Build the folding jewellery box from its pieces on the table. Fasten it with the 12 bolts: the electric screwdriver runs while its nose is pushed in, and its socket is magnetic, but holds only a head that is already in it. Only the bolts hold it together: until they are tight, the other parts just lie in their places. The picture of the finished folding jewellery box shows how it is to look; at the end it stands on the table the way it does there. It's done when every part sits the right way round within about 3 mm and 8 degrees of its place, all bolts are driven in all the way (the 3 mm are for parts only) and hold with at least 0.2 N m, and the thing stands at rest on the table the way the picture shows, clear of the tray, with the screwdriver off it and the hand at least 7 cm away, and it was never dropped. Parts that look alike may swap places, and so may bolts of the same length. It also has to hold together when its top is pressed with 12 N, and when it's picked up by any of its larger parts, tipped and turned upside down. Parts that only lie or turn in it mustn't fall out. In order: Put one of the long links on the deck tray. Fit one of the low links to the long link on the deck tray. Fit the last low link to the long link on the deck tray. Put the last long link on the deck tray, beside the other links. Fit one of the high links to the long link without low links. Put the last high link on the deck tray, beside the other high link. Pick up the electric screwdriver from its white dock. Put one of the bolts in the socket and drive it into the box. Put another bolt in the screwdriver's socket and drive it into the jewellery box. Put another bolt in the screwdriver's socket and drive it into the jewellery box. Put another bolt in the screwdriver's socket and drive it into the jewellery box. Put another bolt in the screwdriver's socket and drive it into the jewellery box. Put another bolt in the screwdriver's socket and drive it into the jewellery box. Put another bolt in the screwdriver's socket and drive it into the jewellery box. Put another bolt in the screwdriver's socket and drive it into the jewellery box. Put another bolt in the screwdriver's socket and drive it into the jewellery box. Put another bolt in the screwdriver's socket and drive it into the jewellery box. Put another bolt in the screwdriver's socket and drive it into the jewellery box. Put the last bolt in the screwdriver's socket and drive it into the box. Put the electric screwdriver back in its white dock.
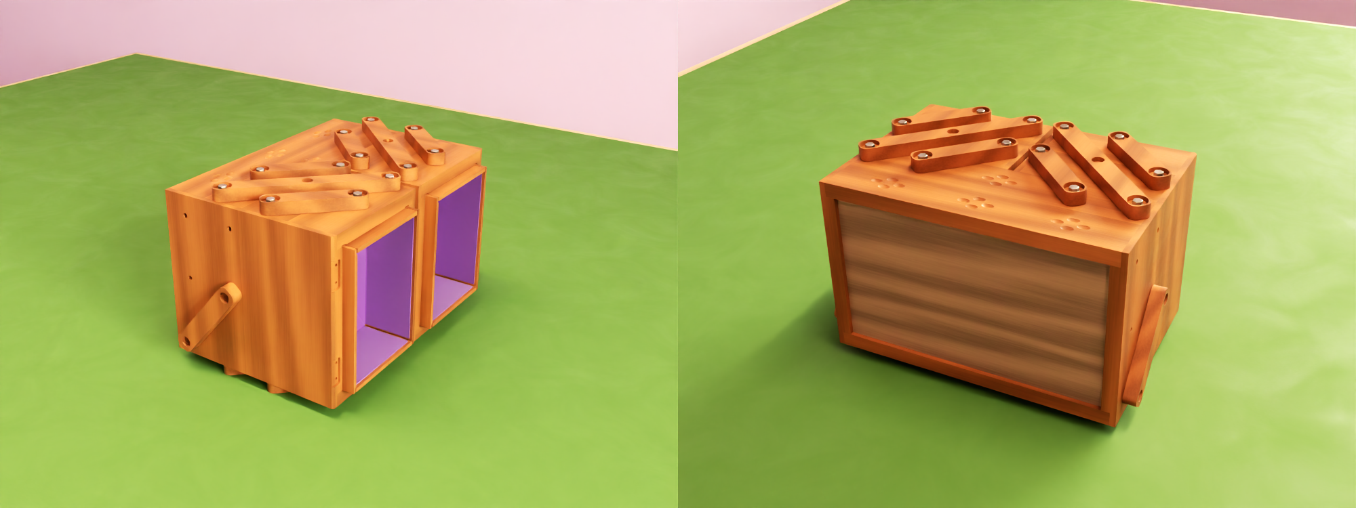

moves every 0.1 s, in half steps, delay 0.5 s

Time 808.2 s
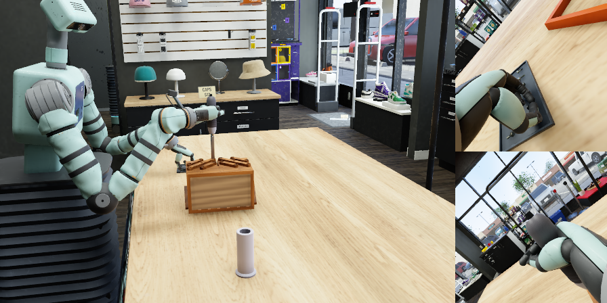C516 R490562604531502595595499469000t511545598i517527597m505535564e407614545 L457636669501600496402500482000t515466590i516455592m506464562e369615696

L500500498m500500498
hold
hold
L500498500
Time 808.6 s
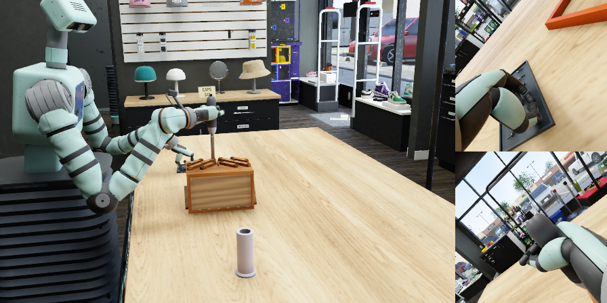C516 R490562604531503595595499469000t511545598i517527597m505535564e407614545 L457636669501600496402500482000t515467590i516456591m506463561e369615696

hold
hold
hold
hold
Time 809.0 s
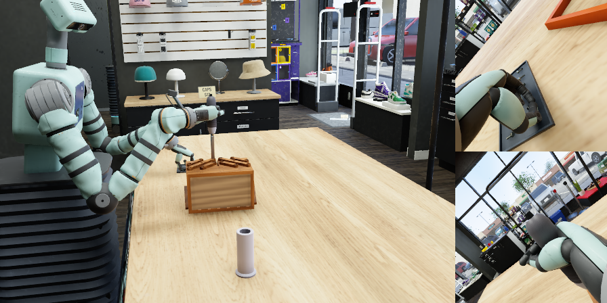C516 R490562604531502595595499469000t511545598i517527597m505535564e407614545 L457636669501600496402500482000t514467590i516456591m506463559e369615696

Le485526427
hold
hold
hold
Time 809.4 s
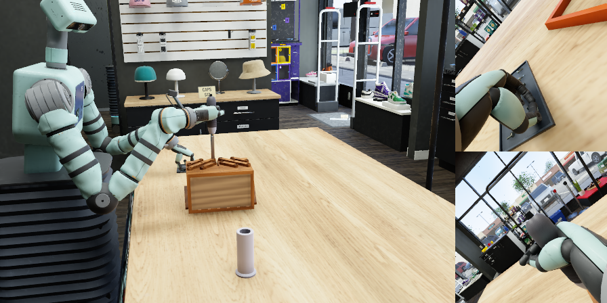C516 R490562604531503595595499469000t511545598i517527597m505535564e407614545 L457636669501600496402500482000t514467590i516456591m506463559e369615696

hold
hold
Lt501499500
hold
